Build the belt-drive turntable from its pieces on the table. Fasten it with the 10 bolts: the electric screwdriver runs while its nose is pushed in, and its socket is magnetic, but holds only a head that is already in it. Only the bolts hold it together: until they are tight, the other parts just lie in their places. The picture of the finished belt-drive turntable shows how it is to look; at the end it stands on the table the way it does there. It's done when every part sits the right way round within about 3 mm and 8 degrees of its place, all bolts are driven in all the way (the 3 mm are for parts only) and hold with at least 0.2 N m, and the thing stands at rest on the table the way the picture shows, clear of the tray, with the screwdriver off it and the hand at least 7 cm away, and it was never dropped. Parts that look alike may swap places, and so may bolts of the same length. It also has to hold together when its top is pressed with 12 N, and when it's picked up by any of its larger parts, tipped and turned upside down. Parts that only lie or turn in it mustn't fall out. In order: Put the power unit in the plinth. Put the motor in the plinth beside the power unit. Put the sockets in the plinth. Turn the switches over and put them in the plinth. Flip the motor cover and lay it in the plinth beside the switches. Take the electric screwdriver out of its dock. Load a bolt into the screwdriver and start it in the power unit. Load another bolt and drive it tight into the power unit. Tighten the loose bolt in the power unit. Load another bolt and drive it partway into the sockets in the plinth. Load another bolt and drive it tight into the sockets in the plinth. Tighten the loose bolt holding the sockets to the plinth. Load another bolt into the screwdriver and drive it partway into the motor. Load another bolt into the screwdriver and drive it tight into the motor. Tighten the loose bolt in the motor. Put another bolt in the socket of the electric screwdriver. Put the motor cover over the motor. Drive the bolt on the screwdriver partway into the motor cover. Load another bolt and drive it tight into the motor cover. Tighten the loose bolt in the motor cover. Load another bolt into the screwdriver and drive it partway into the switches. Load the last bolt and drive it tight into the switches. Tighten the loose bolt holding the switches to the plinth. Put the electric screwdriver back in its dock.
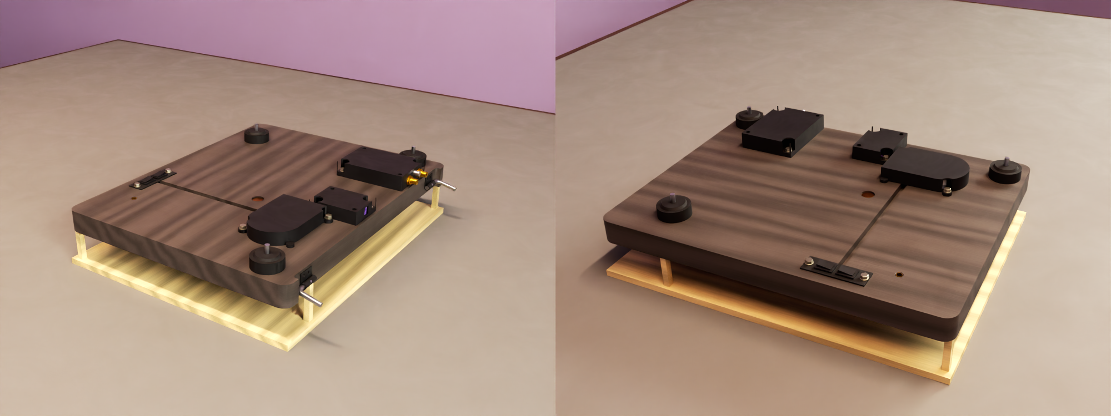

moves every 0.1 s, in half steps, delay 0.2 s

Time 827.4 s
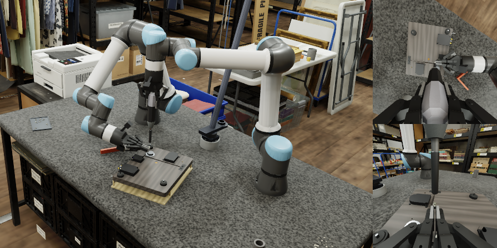C526 R474730643595522477477499403002 L477675643500600499403500524032

L500508500
R500498500 L500504500
L500502500
L500502500
L500502500
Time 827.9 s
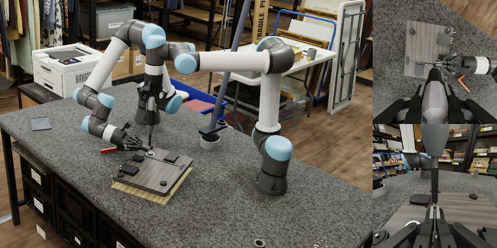C526 R474730643595522477476499403002 L477679643499600499403500524032

L500500500
L500500500
L501500498
L504498498
L501496498
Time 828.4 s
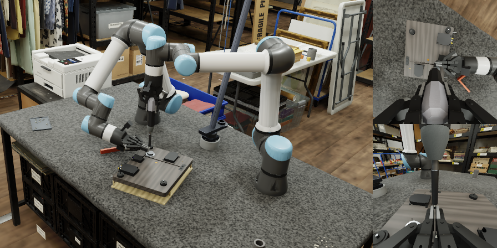C526 R474730643595522477477499403002 L477681643499600499403500524032

L497496497
L494496500
L497496503
L500496506
L503496503
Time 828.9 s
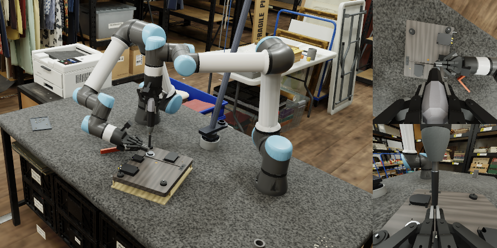C526 R474730643595522477476499403002 L477681642500600499403500524032

L503496500
L503496497
L500498497
L498498499
L497498500
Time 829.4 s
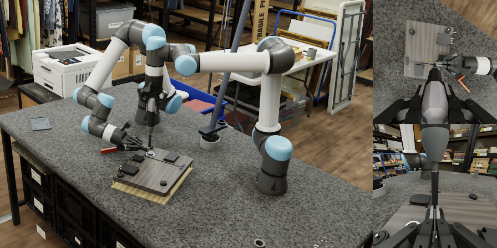C526 R474730643595522477477499403002 L477681643499600499403499524032

L496496502
L499496502
L502498501
L503498500
L501498498
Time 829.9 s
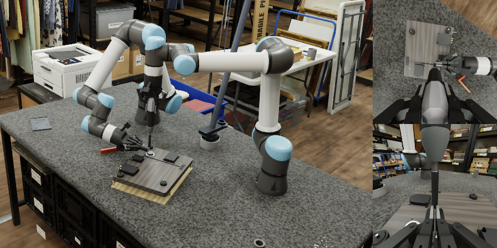C526 R474730643595522477477499403002 L477681643500600499403500524032

hold
L498498499
hold
hold
L502498501
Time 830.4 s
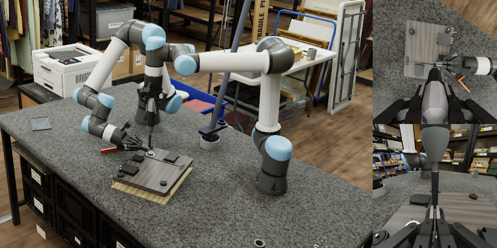C526 R474730643595522477476499403002 L477681643500600499403500524032

hold
L502496501
L500496500500506500500
L498498499500538500500
L498498499500572500500
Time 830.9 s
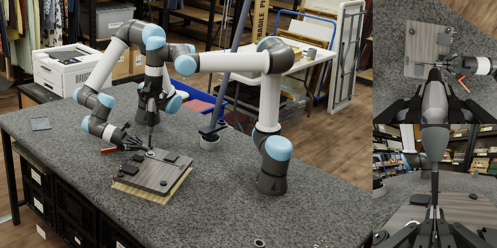C526 R474730643595522477477499403002 L477681643499600499403500524032

L498498499500592500500
L498498499500598500500
L498498499500600500500
R500500500 L499498502500598500500
L499500502502598501500
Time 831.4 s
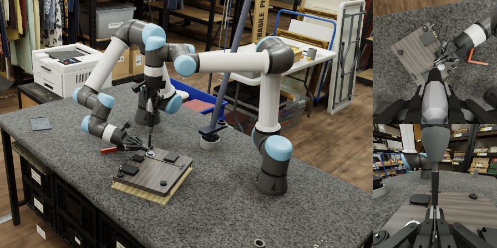C526 R474730643595522477476499403002 L477681642500600500446500584033

L499500502502598501500
L500498500502588501500
L500498500502570501500
L500500500500516500500
L500500500500462500500
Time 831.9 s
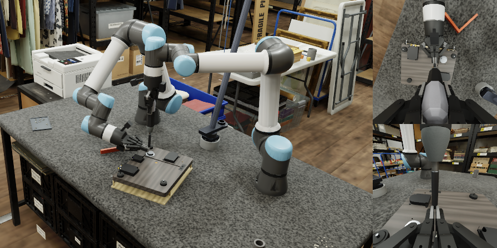C526 R474730643595522477477499403002 L477681642500600500525500597033

L500500500502436501500
L500500500502430501500
L500500500500438500500
L500498500500452500500
L501498498500474500500
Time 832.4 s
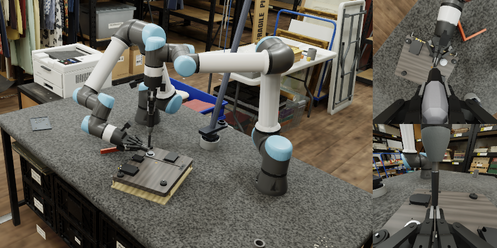C526 R474730643595523477477499403002 L477681642500600500491500600033

hold
hold
L500500500500500500500
hold
hold
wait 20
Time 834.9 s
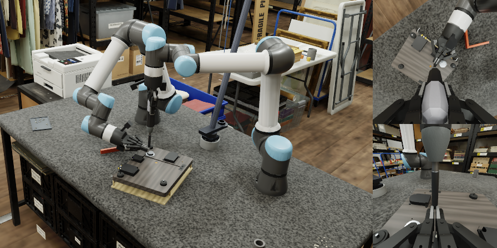C526 R474730643595523477477499403002 L477681642500600500475500597032

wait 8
R500500500500500500514
hold
hold
R500500500500500500488
L500494500
L500488500
L500478503
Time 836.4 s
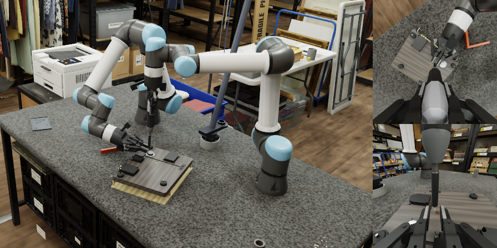C526 R474730643595523477476499403018 L477681642500600500475500597032

L499468502
L500462500
L500468500
L500476500
L498486499
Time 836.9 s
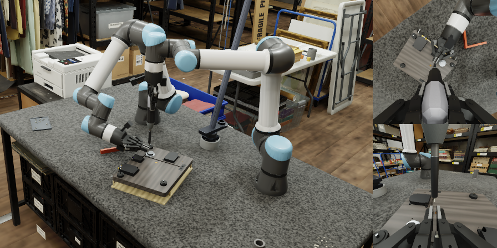C526 R474730643595523477476499403005 L477675643499600500475500597032

hold
hold
hold
hold
hold
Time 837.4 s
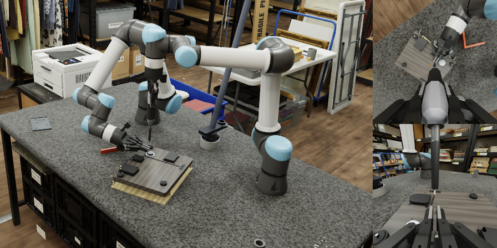C526 R474730643595523477476499403005 L477672642500600500475500597032

hold
hold
hold
hold
hold
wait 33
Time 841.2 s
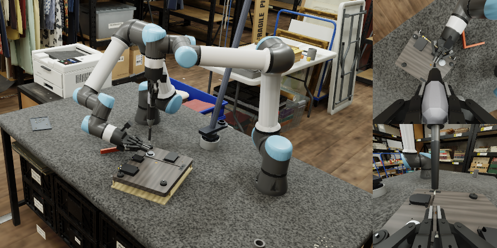C526 R474730643595523477476499403005 L477672642500600500475500597032

hold
hold
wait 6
R497500500
R494500500
R490500502
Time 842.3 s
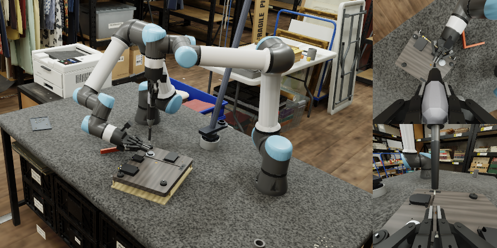C526 R474730643595523477476499403005 L477672642500600500475500597032

R482500505 L497500497500498500500
R472500510497500503500 L492502491500492500500
R461502517495498509500 L483506483500482500500
R450504523491496513500 L474512475500470500500
R438506531490494518500 L464520465500460500500
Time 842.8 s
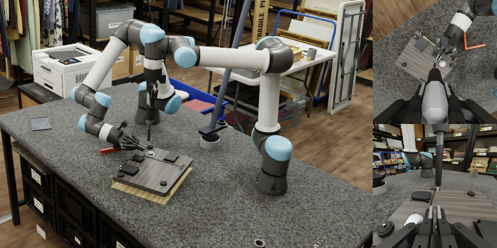C526 R469730645594524476476497403005 L475673641499600500470500595032

R426508539487492523500 L453524456500452500500
R415510542486492528503 L449526449500444500500
R411512544485490529500 L447528448500442500500
R411512544485488529500 L447528448499442502500
R409512546485488529500 L447526448497442500500
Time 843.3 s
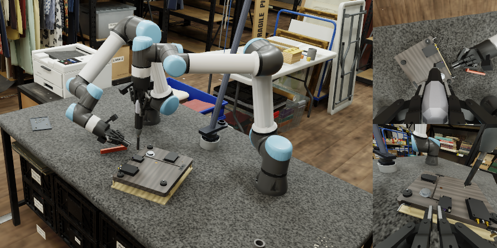C526 R449732654589540478484481403007 L464679630500600500432500573032

R410512548485486529500 L452522452500448500500
R410512548486486531500 L458520460500454500500
R411510547489484530500 L468516469499464502500
R409512546488484529500 L479510479499476502500
R411512544489484528500 L489504488500486500500
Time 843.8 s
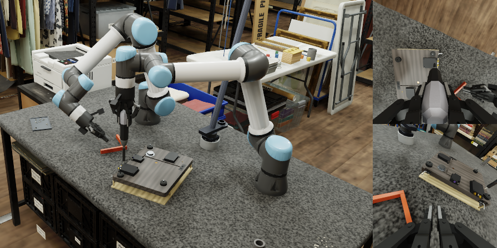C526 R424735667577560480503466406007 L451687617500600499405500532032

R411514547491482529500
R414514547491480529500
R411512547491480529500
R412510545492480530505
R409510546493480529500
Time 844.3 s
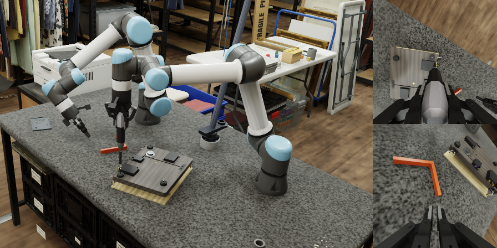C526 R399739680563576484527460413007 L449688615500600499403500523032

R411510544495480527497
R411510544495478527500
R411510544495478527500
R408510544496478529500
R409510543496476529500
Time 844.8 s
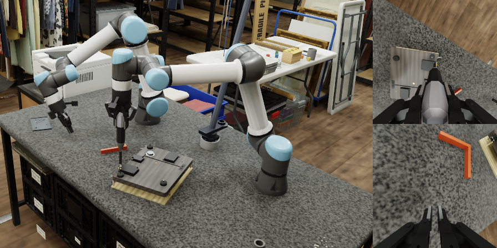C526 R377741691546588489550464422010 L449688615500600499403500523032

R411510544498476527500
R408510547500476527500
R408508544500476527504
R406508543502476528500
R409510543503476527500
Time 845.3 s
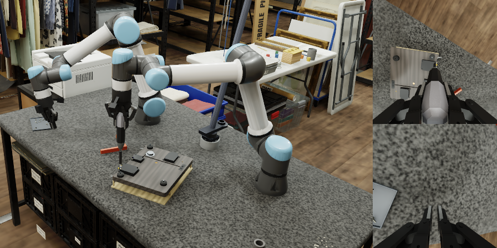C526 R349744705523597494576478438010 L449688615500600499403500523032

R418510539503478524500
R430508534503482521500
R445506526502486515500
R461504517502490513503
R478502510501494508503
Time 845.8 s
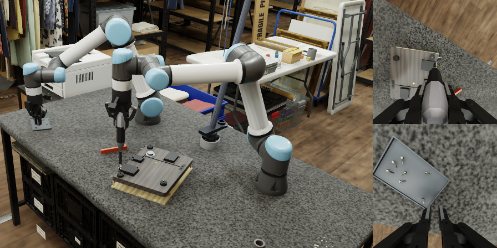C526 R329746715505600499588495453014 L449688615500600499403500523032

R490502505502498504494
R497500500
hold
hold
hold
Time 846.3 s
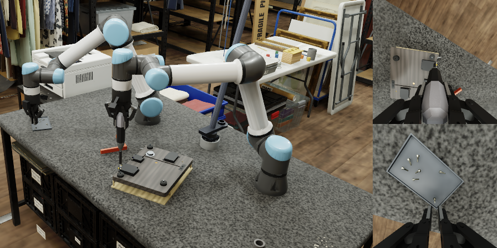C526 R323746718499600500590501457011 L449688615500600499403500523032

hold
hold
hold
hold
hold
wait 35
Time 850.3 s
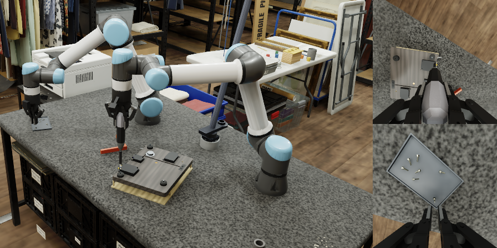C526 R323746718499600500590501457011 L449688615500600499403500523032

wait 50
R500506503500496500500 L497504500
R503514505500490500500 L497514500
R505524510500484500500 L499518502
R505528512500482500500 L499516502
R505526512500484500500 L500512500
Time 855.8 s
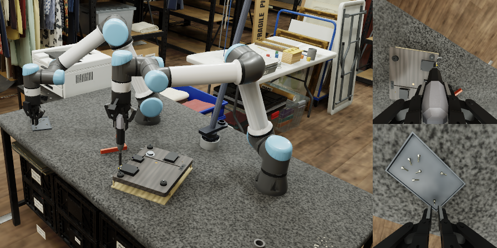C526 R323748718499600500592501461011 L448690615500600499403500523032

R505516510500488500500 L500508500
R503512505500492500500
R500508503 L500500500
R500506500 L500500500
R498504499 L500500500
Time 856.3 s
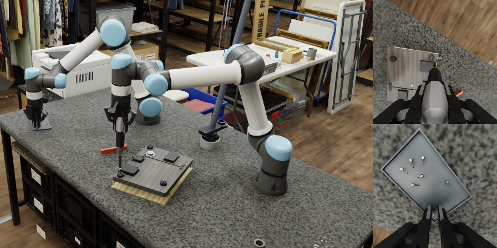C526 R324754721499600500596501473011 L448693615500600499403500523032

L500500500
R498506499 L500502500
L501502498
L501502498
hold
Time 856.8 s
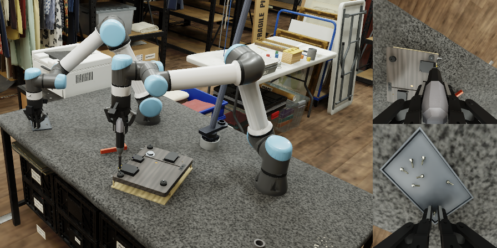C526 R324754721499600500596501473011 L448694615500600499403500523032

hold
R501504498500500500496
hold
hold
R500504500498500499497
hold
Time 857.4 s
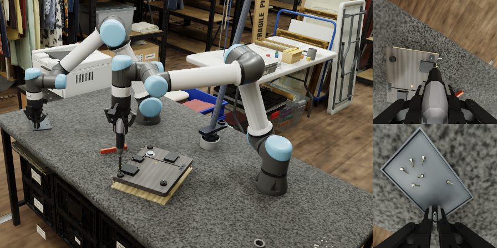C526 R324754721498600500596502473006 L448694615500600499403500523032

hold
R500502500
R502498501
R505496507
R508496515
R510498519
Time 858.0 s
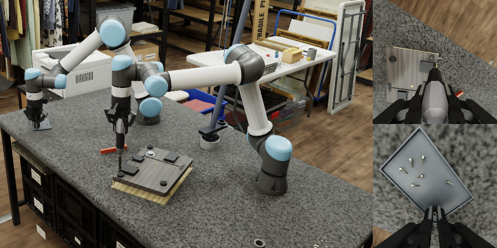C526 R324754721499600499596501473006 L448694615500600499403500523032

R508500521
R508502518
R505502512
R502502504
R502504501
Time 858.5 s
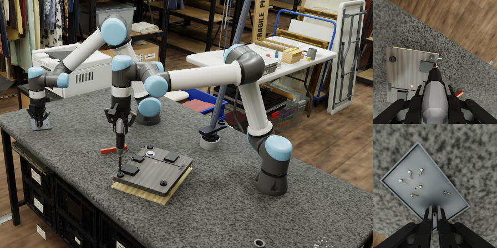C526 R326754726499600499596501473006 L448694615500600499403500523032

R502502501500500500504
hold
R500502500
hold
hold
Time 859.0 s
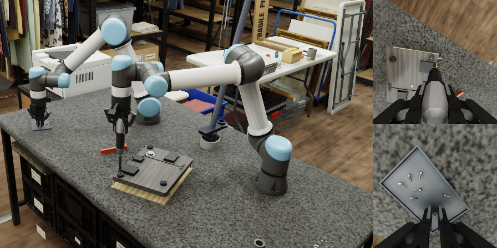C526 R327754727499600499596501473010 L448694615500600499403500523032

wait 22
L500500500
L500502500
L500504500
L500504500
hold
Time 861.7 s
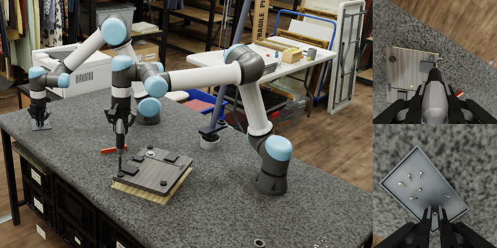C526 R327754727499600499596501473010 L448695615500600499403500523032

L498500499
hold
L501500498
L503496500
L502496501
hold
L500498503
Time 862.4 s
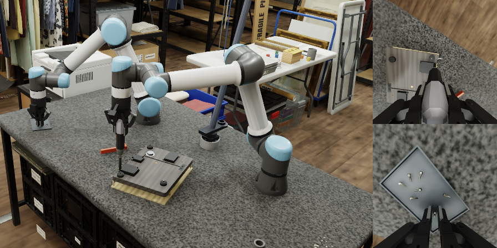C526 R327754727499600499596501473010 L448695615500600499403500523032

L499500502
hold
L497500500
L497500500
L498498499
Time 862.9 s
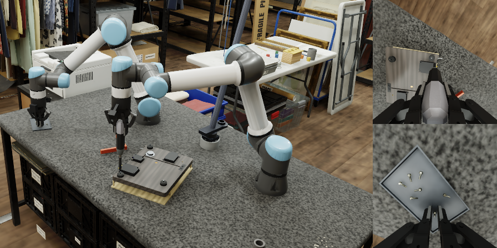C526 R327754727499600499596501473010 L448696615500600499403500523032

hold
L501500498
L501498498
L501498498
L500500500
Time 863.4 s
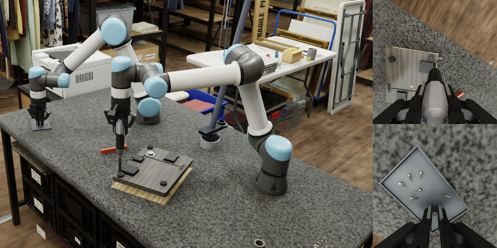C526 R327754727499600499596501473010 L448696615500600499403501523032

hold
hold
hold
hold
hold
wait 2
